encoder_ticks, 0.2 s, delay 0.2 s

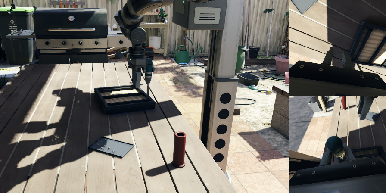R joints 63 16 -100 114 -34 -13 -120, 296 106 198, -24 73 -64, 95 31 0, 36. L joints 85 44 -113 129 -71 -19 7, 368 281 181, 0 0 -100, 25 -97 0, 28. Torso joints 856. Base. Camera 453 1439 543, -10 -93 -34, -99 10 2
2759,2226,915,3339,1662,1902,684,36,3018,2545,760,3515,1242,1833,2130,28,856,0,0,2048

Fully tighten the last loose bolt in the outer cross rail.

2766,2225,917,3342,1658,1906,690,0,3018,2544,760,3515,1242,1833,2131,28,856,0,0,2048
